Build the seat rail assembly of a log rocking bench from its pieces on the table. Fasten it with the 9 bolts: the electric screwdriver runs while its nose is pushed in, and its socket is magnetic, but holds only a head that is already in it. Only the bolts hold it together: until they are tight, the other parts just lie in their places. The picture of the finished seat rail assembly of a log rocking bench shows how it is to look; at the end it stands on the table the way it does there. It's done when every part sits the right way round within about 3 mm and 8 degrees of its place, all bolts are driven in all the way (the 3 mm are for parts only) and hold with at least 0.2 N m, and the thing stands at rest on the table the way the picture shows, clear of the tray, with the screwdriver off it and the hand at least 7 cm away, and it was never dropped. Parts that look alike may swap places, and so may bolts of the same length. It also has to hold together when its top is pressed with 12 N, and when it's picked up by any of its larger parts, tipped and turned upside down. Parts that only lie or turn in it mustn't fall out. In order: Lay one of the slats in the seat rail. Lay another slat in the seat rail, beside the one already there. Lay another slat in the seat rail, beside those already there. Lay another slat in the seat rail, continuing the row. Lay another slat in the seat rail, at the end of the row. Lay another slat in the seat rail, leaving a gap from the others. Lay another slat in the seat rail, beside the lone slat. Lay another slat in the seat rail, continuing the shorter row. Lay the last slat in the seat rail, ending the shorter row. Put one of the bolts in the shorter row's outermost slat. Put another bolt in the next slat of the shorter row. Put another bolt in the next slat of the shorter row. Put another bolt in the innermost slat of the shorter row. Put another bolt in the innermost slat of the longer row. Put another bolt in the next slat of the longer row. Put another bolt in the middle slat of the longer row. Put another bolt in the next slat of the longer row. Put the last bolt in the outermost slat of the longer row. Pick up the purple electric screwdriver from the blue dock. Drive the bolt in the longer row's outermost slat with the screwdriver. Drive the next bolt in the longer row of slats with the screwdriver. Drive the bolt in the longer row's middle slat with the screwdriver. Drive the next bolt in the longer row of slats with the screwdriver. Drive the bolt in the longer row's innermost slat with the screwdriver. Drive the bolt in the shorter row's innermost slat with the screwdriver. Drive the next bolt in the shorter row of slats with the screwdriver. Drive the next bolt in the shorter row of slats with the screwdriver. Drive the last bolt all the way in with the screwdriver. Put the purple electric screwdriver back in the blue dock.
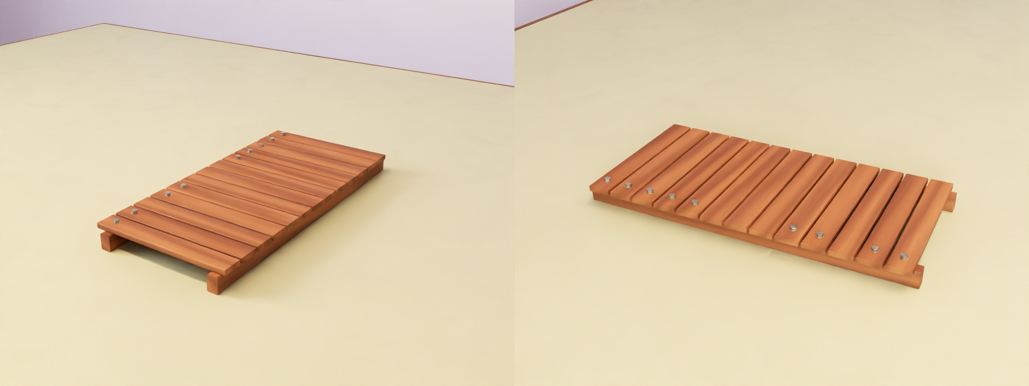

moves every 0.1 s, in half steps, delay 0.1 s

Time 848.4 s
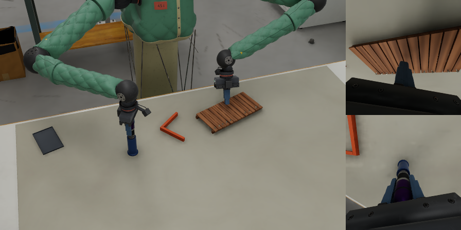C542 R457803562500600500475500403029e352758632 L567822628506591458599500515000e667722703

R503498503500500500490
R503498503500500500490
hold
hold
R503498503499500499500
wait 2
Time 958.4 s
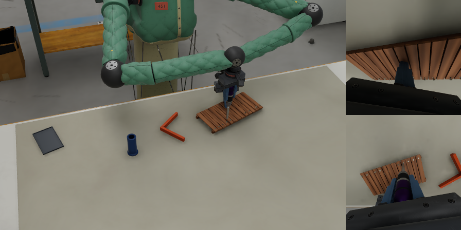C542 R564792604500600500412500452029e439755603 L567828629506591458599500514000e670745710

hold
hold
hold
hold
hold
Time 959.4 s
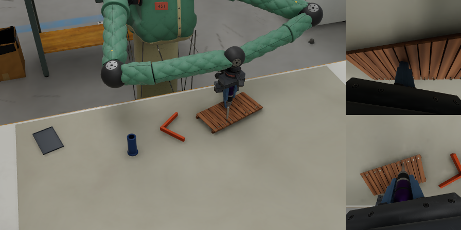C542 R564792604500600500412500452029e439755603 L567828629506591458599500514000e670745710

hold
hold
hold
hold
hold
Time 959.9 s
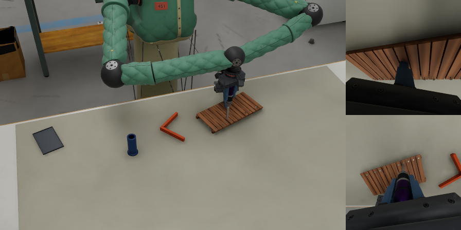C542 R564792604500600500413500452029e439755603 L567828629506591458599500514000e670745710

hold
hold
hold
hold
hold
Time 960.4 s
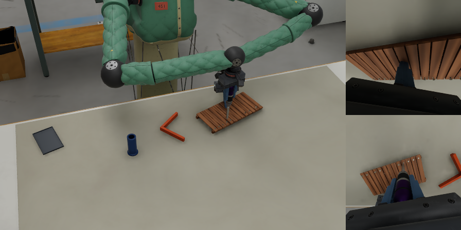C542 R564792604500600500413500452029e439755603 L567828629506591458599500514000e670745710

hold
hold
hold
hold
hold
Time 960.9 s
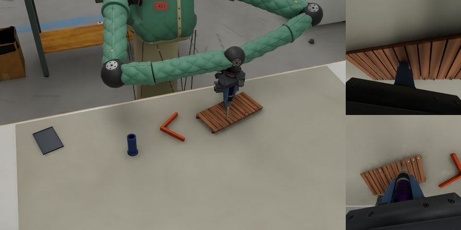C542 R564792604500600500412500452029e439755603 L567828629506591458599500514000e670745710

hold
hold
hold
hold
hold
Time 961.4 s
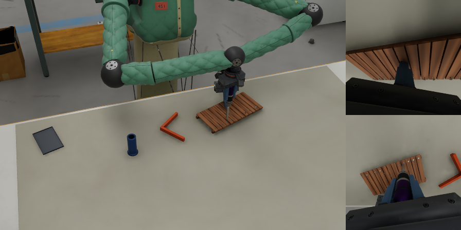C542 R564792604500600500413500452029e439755603 L567828629506591458599500514000e670745710

hold
hold
hold
hold
hold
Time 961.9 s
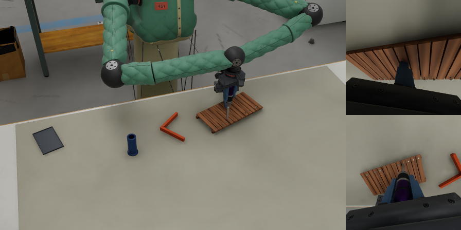C542 R564792604500600500413500452029e439755603 L567828629506591458599500514000e670745710

hold
hold
hold
hold
hold
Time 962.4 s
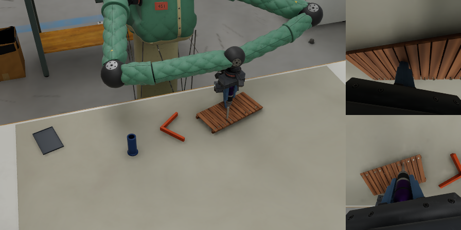C542 R564792604500600500412500452029e439755603 L567828629506591458599500514000e670745710

hold
hold
hold
hold
hold
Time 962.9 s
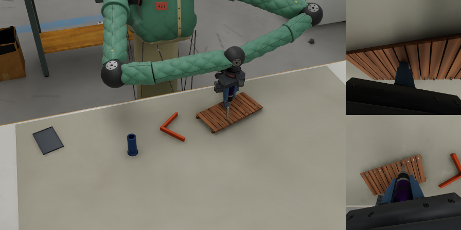C542 R564792604500600500412500452029e439755603 L567828629506591458599500514000e670745710

hold
hold
hold
hold
hold
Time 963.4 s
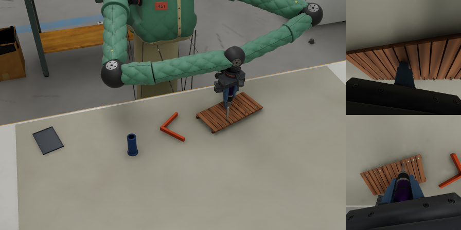C542 R564792604500600500412500452029e439755603 L567828629506591458599500514000e670745710

hold
hold
hold
hold
hold
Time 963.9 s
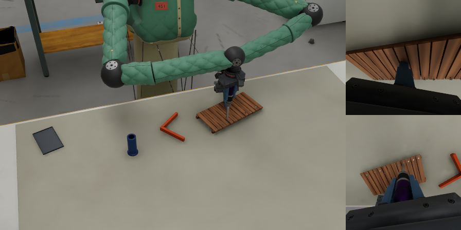C542 R564792604500600500412500452029e439755603 L567828629506591458599500514000e670745710

hold
hold
hold
hold
hold
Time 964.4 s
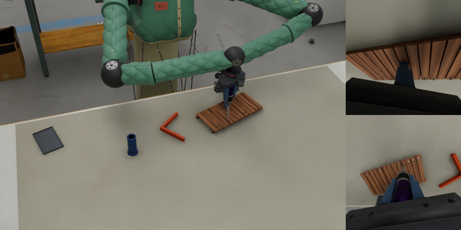C542 R564792604500600500412500452029e439755603 L567828629506591458599500514000e670745710

hold
hold
hold
hold
hold
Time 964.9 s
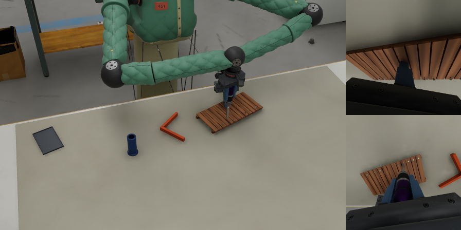C542 R564792604500600500412500452029e439755603 L567828629506591458599500514000e670745710

hold
hold
hold
hold
hold
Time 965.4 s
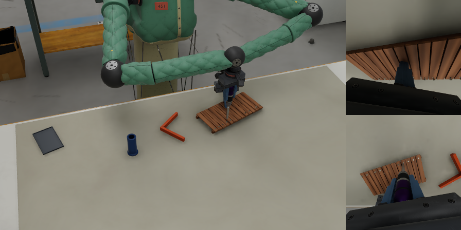C542 R564792604500600500413500452029e439755603 L567828629506591458599500514000e670745710

R499502499500490500500
R498510496500476500500
R500514494500474500500
R500512497499482499500
R499508501
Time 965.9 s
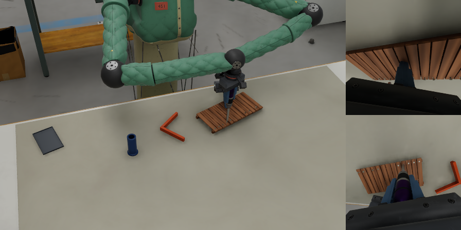C542 R565795603500600500421500439029e439755603 L567828629506591458599500514000e670745710

R496504502500498500500
hold
hold
R499498501
hold
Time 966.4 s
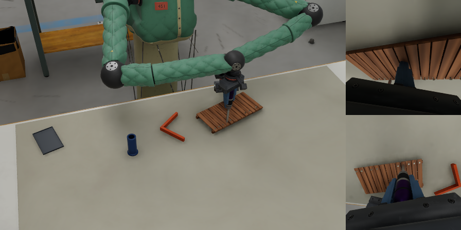C542 R565797603500600500422500437029e439756603 L567828629506591458599500514000e670745710

hold
hold
R499498501
hold
hold
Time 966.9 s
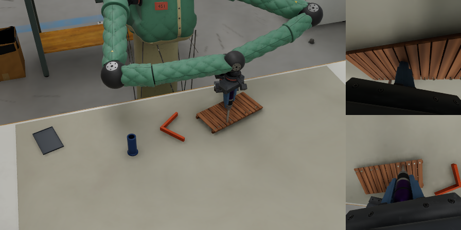C542 R565797603500600500422500438029e439756603 L567828629506591458599500514000e670745710

R497496500
hold
R497496500
hold
hold
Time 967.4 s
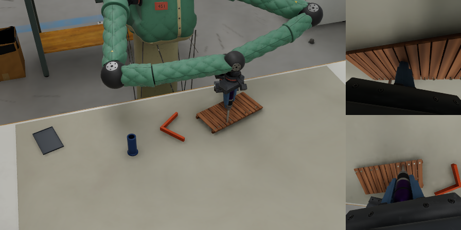C542 R565797603500600500422500438029e439756603 L567828629506591458599500514000e670745710

R497496500
hold
hold
hold
hold
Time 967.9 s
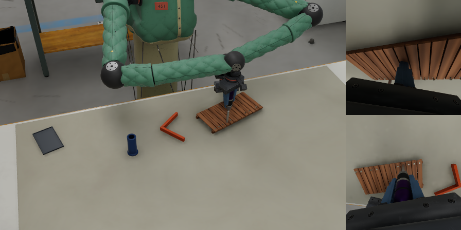C542 R565797603500600500422500438029e439756603 L567828629506591458599500514000e670745710

hold
hold
R499498501
R499502501
R499508501
